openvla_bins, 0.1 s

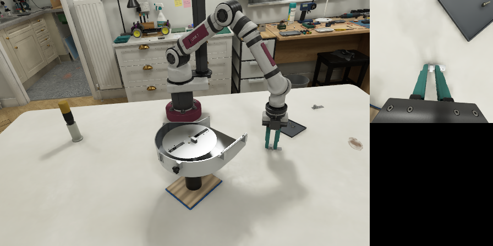R 323 83 900, 9 83 55, 96 7 -26, 18. Camera 613, -9 -83 -56

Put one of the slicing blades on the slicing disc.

128 128 128 128 128 128 0
